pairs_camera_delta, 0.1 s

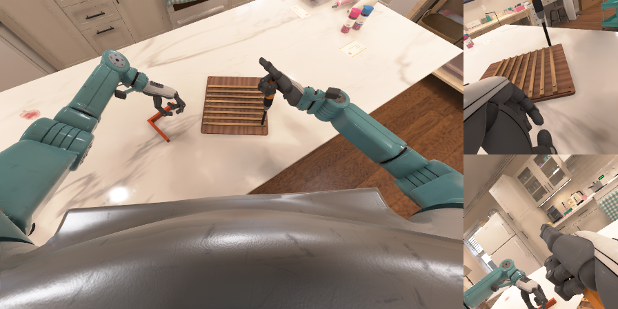R 58 -174 429, -95 32 -6, -33 -92 21, 0, tips 55 100 78, 22 40 58, 5 35 59. L -221 -155 607, 14 67 73, -94 31 -10, 3, tips 18 -34 106, 19 -60 108, 6 -43 74. Base. Head -4 68. Camera 550, 0 -38 -93

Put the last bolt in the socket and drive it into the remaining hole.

R: position x=+0 y=+2 z=+4 rotation rx=-0.2 ry=-0.1 rz=+0.0 thumb thumb_x=+0 thumb_y=+0 thumb_z=+0 index index_x=+0 index_y=+3 index_z=-1 middle middle_x=+0 middle_y=+4 middle_z=-5 | L: position x=+0 y=+0 z=+0 grip=-1 thumb thumb_x=+0 thumb_y=+1 thumb_z=+0 index index_x=+0 index_y=+1 index_z=+0 middle middle_x=+0 middle_y=+0 middle_z=+0 | base forward=+0 left=+0 turn_left=+0.0
